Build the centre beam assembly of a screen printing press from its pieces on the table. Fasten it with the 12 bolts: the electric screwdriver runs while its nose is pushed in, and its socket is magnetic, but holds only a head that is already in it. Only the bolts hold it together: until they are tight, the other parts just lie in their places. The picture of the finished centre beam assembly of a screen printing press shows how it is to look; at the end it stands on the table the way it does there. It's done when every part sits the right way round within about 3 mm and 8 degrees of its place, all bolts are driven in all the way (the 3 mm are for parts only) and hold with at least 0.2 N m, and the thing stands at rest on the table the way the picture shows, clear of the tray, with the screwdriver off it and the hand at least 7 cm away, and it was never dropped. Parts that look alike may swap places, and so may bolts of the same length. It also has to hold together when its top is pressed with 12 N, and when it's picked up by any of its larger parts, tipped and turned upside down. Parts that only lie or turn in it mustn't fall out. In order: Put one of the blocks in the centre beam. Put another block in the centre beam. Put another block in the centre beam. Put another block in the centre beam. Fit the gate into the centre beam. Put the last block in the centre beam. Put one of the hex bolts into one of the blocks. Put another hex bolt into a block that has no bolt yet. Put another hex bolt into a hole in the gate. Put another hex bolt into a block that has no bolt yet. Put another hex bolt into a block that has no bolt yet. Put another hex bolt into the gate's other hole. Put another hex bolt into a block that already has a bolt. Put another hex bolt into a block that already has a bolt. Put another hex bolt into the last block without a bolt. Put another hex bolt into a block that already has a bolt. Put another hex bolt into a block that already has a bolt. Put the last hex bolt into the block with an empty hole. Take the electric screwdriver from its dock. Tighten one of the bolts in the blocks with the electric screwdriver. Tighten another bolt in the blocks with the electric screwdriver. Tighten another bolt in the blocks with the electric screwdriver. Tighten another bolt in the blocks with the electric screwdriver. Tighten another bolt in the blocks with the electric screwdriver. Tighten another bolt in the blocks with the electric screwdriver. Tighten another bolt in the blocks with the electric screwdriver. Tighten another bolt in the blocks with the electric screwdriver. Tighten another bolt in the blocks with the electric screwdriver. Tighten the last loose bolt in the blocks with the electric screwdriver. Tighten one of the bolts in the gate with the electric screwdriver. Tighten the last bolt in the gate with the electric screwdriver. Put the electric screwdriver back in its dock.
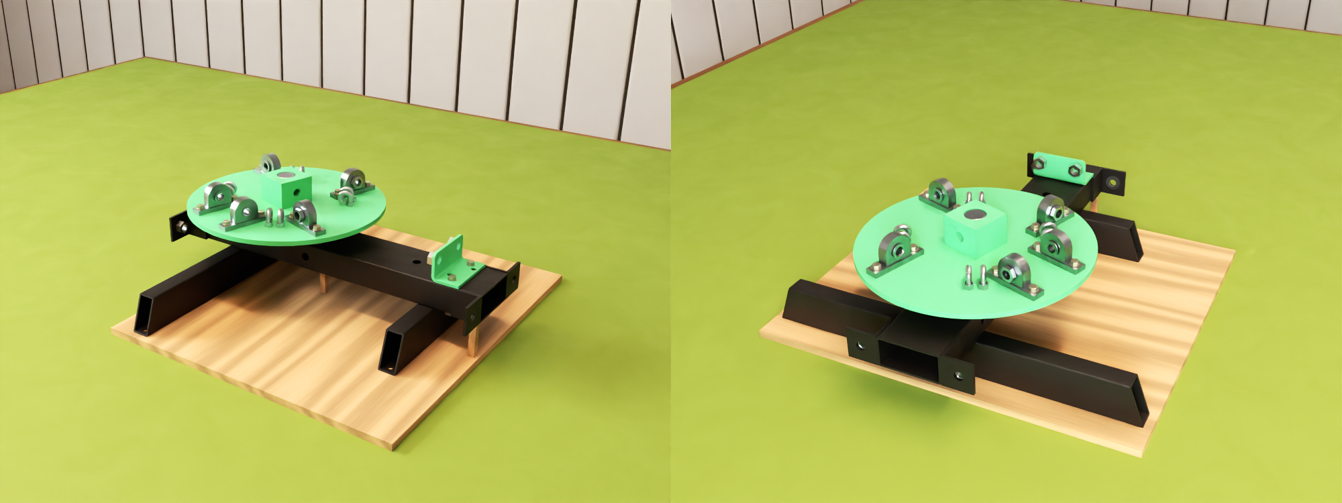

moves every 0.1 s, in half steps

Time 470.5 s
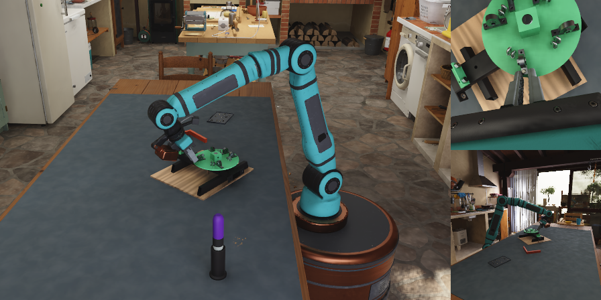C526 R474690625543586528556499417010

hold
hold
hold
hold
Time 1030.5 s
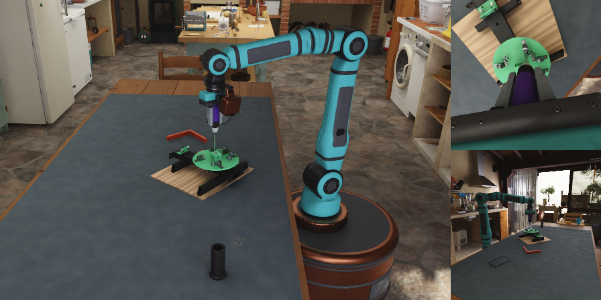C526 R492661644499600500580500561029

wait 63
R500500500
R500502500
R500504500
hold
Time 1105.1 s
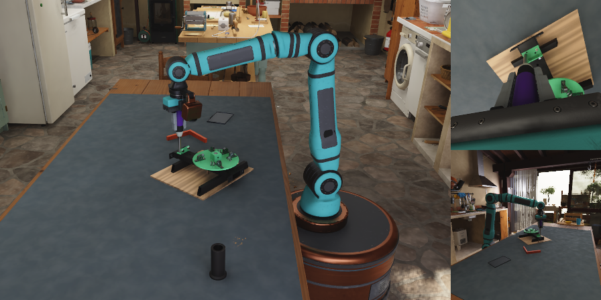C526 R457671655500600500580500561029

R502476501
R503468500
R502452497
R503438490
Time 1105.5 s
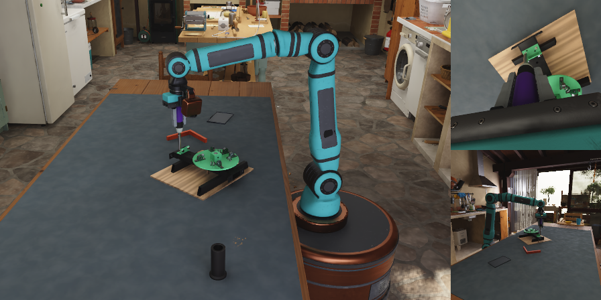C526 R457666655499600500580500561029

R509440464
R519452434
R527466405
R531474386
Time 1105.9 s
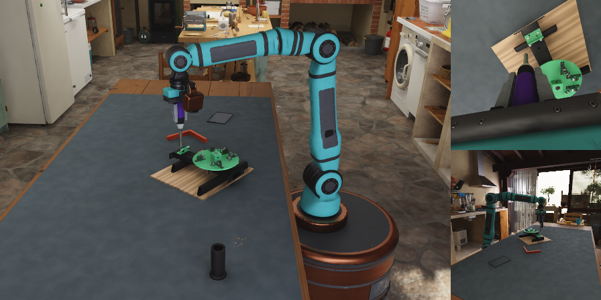C526 R460659644499600501580500561029

R533480377
R536486372
R538490371
R539490369
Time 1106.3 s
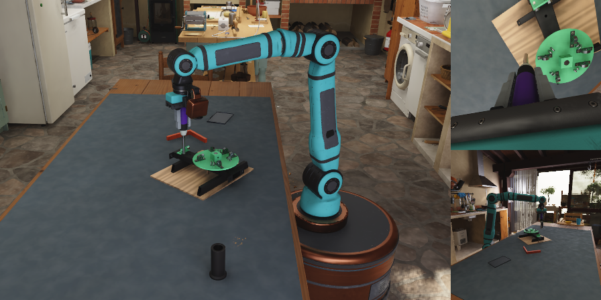C526 R465657623499600501580500560029

R539492369
R538492370
R538494370
R539494372
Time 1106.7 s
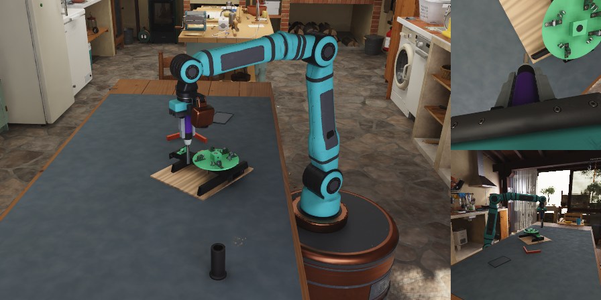C526 R471657602499600501580500561029

R540494370
R540492367
R537494368
R536492367
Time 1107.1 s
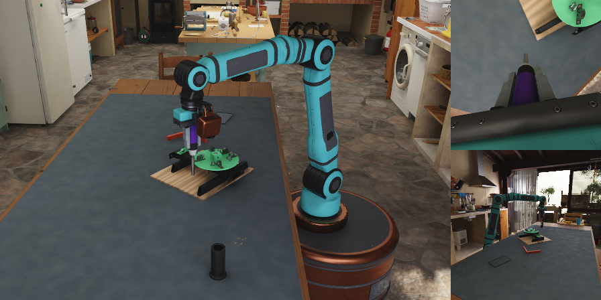C526 R476656583499600501580500561029

R536492369
R538492371
R538492371
R536492372
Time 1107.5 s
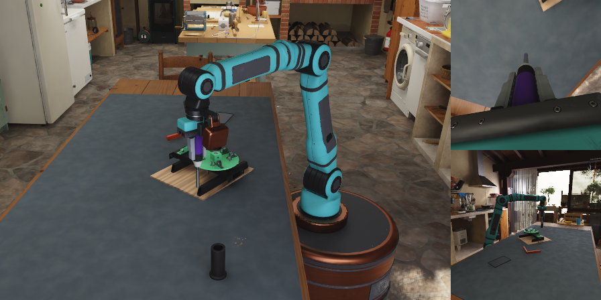C526 R482656561500600501580500561029

R536494372
R536496372
R538498371
R538500371
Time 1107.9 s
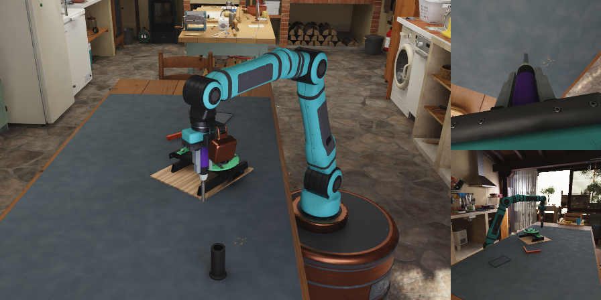C526 R488656537500600500580500561029

R539500369
R538498371
R538498371
R536500372
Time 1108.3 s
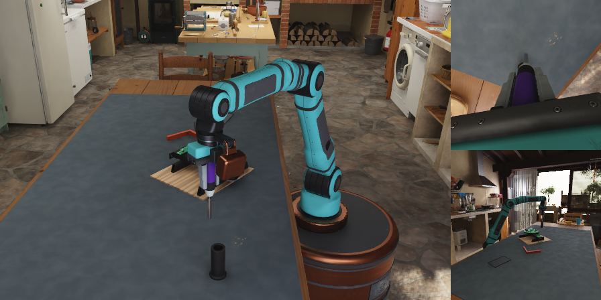C526 R494656516500600500580500561029

R535504381
R532508394
R527516418
R519524444
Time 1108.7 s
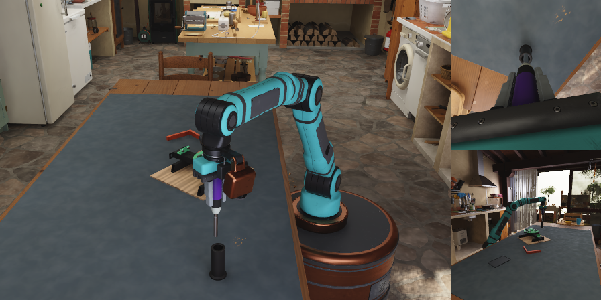C526 R499658499500600500580500561029

R513520470
R507510488
hold
R502498501498500499500
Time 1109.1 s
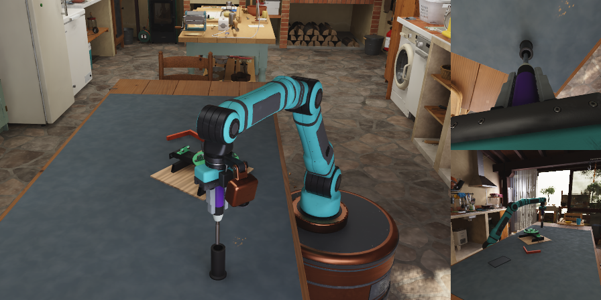C526 R500661496500600500580500561029

hold
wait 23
R503496502
R503498502
R503504502
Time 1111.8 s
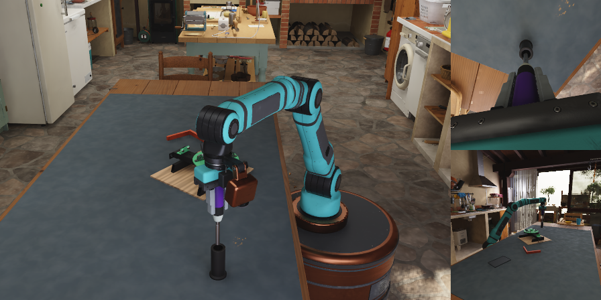C526 R500661496500600500580500561029

R503512502
R503522502
R505538504
R505554504
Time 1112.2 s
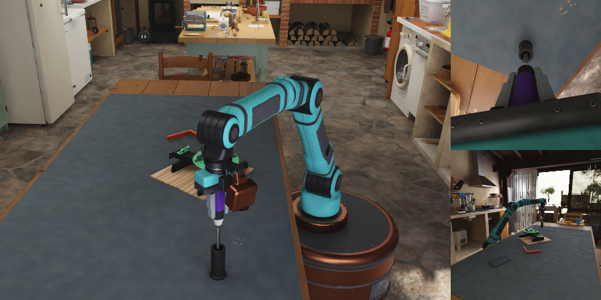C526 R500665496501600500580500561029

R503564502
R503568502
R503564502
R502556504
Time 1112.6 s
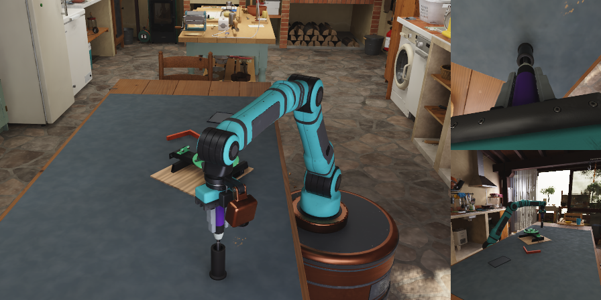C526 R500677496501600500580500561029

R500544503
R500534503
R502524501
R502514501
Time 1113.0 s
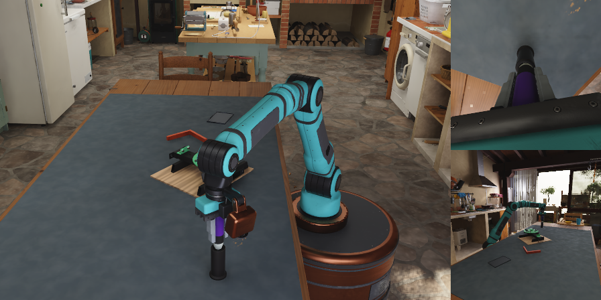C526 R500684496501600500580500561029

R503506500
R503502502
hold
R503498502500500500500
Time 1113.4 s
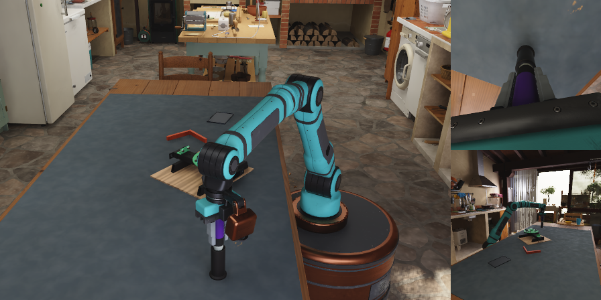C526 R500685496500600499580500561029

hold
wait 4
R502498504500500500521
hold
hold
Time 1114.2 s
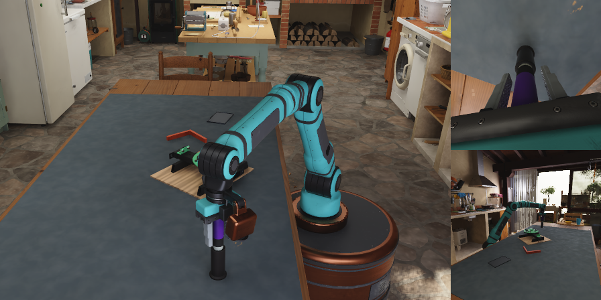C526 R500685496500600499580501561050

hold
R502494501
R502486501
R502474501
R502456501
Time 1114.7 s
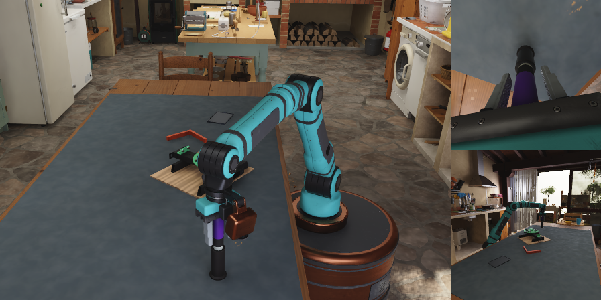C526 R500684496500600499580500561050

R502434501
R499414502
R499400502
R500394503
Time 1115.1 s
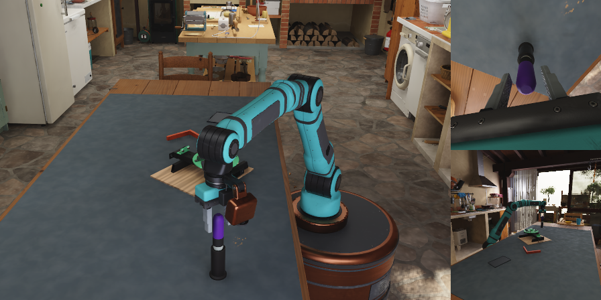C526 R500672496500600499580501561050

R503398502
R505408504
R505426504
R503446502
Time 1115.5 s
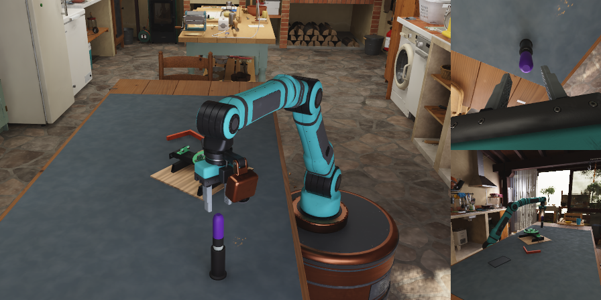C526 R500657496500600499580501561050

R502464501
hold
hold
hold
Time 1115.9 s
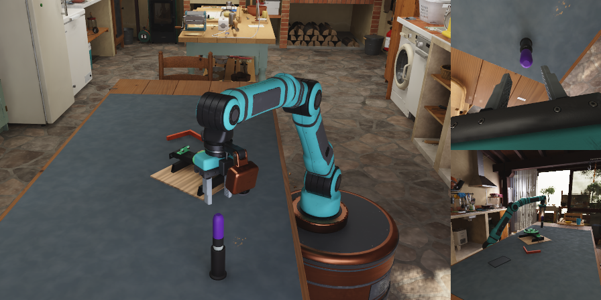C526 R500653496500600499580500561050

hold
hold
hold
hold
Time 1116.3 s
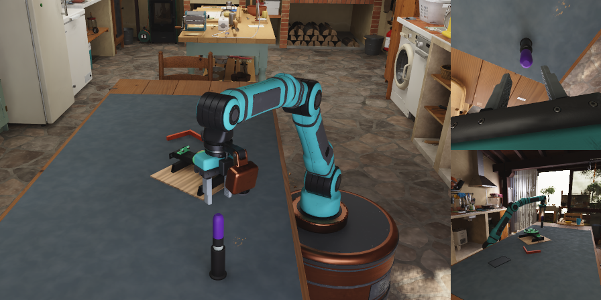C526 R500653496500600499580500561050

hold
hold
hold
hold
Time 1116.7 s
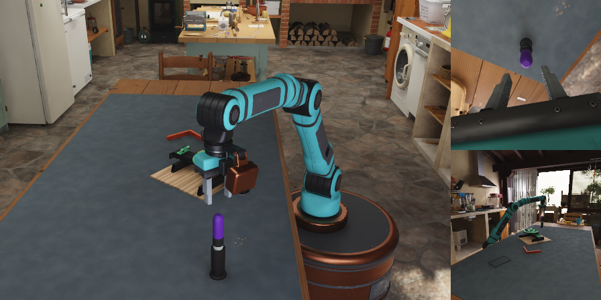C526 R500653496500600499580500561050

done
